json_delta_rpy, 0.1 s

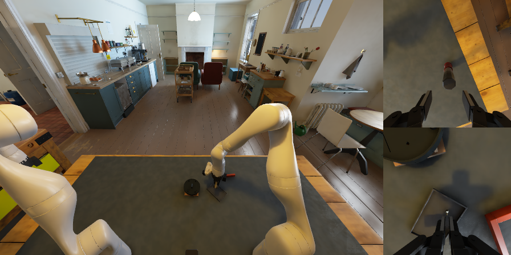R 404 -163 42, -2 -5 -100, 95 -32 0, 6. L 271 726 285, 0 -1 -100, 42 91 -1, 56. Camera -72 0 843, 82 0 -58, 0 -100 0

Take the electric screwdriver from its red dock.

{"right": {"grip": 0.09}, "left": {"position": {"x": 0.4, "y": 0.9, "z": -5.7}}}
